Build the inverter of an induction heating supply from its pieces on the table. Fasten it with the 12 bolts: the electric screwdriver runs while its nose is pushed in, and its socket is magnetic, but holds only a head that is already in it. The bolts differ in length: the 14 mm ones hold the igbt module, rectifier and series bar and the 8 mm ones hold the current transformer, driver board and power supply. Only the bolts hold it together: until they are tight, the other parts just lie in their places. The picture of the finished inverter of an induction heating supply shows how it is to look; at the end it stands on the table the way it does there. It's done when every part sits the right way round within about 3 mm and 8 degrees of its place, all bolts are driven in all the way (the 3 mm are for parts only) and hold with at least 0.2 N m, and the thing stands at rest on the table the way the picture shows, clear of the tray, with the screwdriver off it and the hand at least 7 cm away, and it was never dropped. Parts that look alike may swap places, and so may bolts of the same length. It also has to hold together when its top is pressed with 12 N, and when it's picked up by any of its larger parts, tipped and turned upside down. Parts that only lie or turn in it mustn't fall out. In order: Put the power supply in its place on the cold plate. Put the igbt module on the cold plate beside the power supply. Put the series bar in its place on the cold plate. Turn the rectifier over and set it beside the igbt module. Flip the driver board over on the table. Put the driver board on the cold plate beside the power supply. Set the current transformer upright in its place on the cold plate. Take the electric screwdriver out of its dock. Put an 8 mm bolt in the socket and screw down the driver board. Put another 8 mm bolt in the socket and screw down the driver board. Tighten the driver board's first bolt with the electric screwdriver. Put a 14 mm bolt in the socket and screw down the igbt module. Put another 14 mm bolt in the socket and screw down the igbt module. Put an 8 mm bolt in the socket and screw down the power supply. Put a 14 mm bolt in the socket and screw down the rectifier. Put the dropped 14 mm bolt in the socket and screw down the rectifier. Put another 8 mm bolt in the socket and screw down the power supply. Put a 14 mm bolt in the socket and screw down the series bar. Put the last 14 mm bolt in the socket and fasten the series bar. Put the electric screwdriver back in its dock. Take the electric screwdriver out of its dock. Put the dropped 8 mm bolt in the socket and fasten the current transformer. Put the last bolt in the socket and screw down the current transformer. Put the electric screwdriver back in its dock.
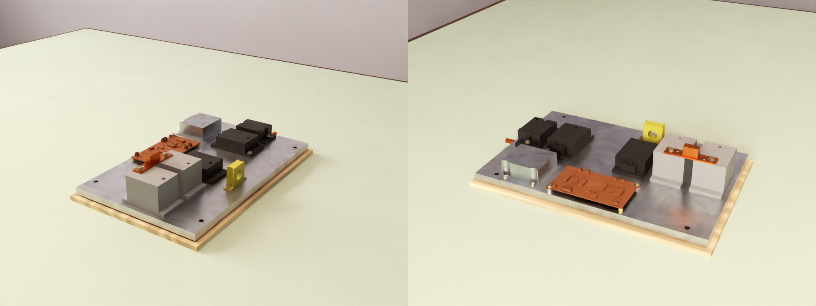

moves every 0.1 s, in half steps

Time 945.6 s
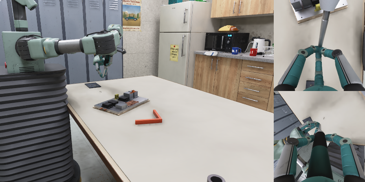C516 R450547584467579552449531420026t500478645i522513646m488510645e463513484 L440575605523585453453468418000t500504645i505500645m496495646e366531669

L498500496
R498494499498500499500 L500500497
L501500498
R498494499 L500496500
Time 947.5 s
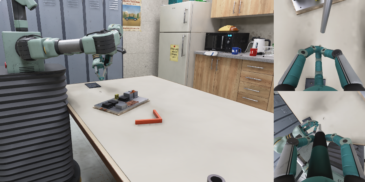C516 R450547584467579552449531420026t500478645i522513646m488510645e463513484 L436582612523585453453468418000t500504645i505500645m496495646e360535672

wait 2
Rt499529484
Rt499529484
hold
Rt499529483
Rt499529483
Rt499529483
Rt499529483
Rt499529483
Rt499529483
Rt499529483
Rt499529483
Rt499529483
Rt499529483
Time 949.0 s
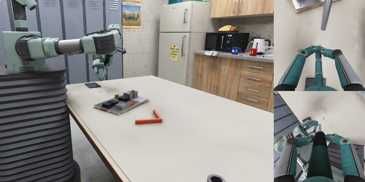C516 R450547584467579552449531420026t500478645i522513646m488510645e463513484 L436583613523585453453468418000t500504645i505500645m496495646e360535672

Rt499529483
Rt499529483
Rt499529483
Rt499529483
Rt499529483
Rt499529483
Rt499529483
Rt499529483
Rt499529483
Rt499529483
Rt499529483
Rt499529483
Rt499529483
Rt499529483
Rt499529483
Rt499529483
Rt499529483
Rt499529483
Rt499529483
Rt499529483
Rt499529483
Rt499529483
Rt499529483
Rt499529483
Rt499529483
Rt499529483
Rt499529483
Rt499529483
Rt499529483
Rt499529483
Rt499529483
Rt499529483
Rt499529483
Rt499529483
Rt499529483
R498496499498506503500t499529483 L498494496
R498496499495518511500t499529483 L502490490
R497494500490530518500t499529483 L507484480
R497494500487538522500t499529483 L510478472
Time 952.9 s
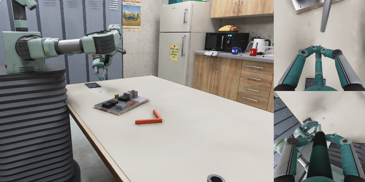C516 R450547584467579552442526423026t500478645i522513646m488510645e463513484 L437582612523585453453468418000t500504645i505500645m496495646e361534672

R499494502484540526500t499529483 L512474469
R499494502486542527500t499529483 L513474468
R499496502488538524500t499529483 L513474470
R500496500491526516500 L511478478
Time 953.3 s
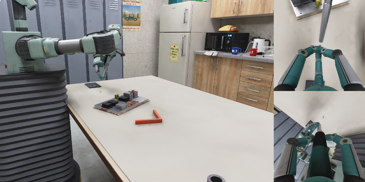C516 R450547584468578553423511437026t500478645i522513646m488510645e463513484 L439578607523585453453468418000t500504645i505500645m496495646e365533670

R498496499 L506482485
L500486493
Rm530481476
hold
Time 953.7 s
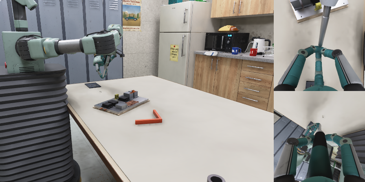C516 R451547584468578553419507441026t500478645i522513646m488510645e463513484 L440576605523585454453468418000t500504645i505500645m496495646e366531669

Rt499529483
Rt499529483
Rt499529483
Rt499529483
Rt499529483
Rt499529483
Rt499529483 L498498499
Rt499529483
Rt499529483
Rt499529483
Rt499529483
Rt499529483
Rt499529483
Rt499529483
Rt499529483
Rt499529483
Rt499529483 L498496499
Rt499529483 L498494499
Rt499529483
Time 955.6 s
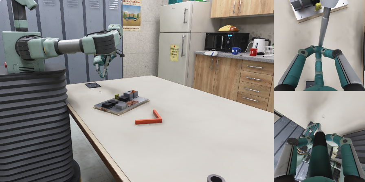C516 R451547584468578553419507441026t500478645i522512646m488509645e463513484 L440576605523585453453468418000t500504645i505500645m496495646e366531669

Rt499529483i463477470 L497494498
Rt499529483
Rt499529483
Rt499529483 L497496498
Rt499529483
Rt499529483
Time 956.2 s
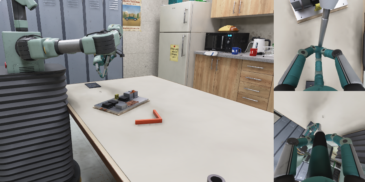C516 R451547584468578553419507441026t500478645i522513646m488510645e463513484 L440576605523585453453468418000t500504645i505500645m496495646e366531669

Rt499529483 L500498497
Rt499529483 L501498498
Rt499529483 L500496500
Rt499529483 L499494502
Rt499529483 L496494502
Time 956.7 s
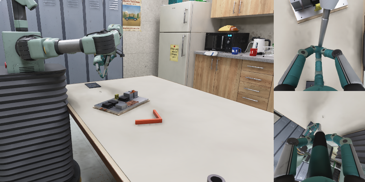C516 R451547584468578553419507441026t500478645i522513646m488509645e463513484 L440576605523585454453468418000t500504645i505500645m496495646e367531669

Rt499529483
Rt499529483 L496496499
Rt499529483 L495496497
Rt499529483 L498498496
Rt499529483
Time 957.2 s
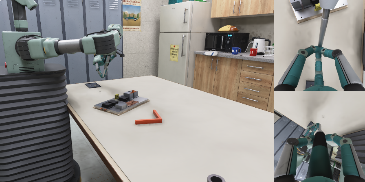C516 R451547584468578553419507441026t500478645i522513646m488510645e463513484 L440575605523585454453468418000t500504645i505500645m496495646e366531669

Rt499529483 L501498498
Rt499529483
Rt499529483 L500496503
Rt499529483 L499494502
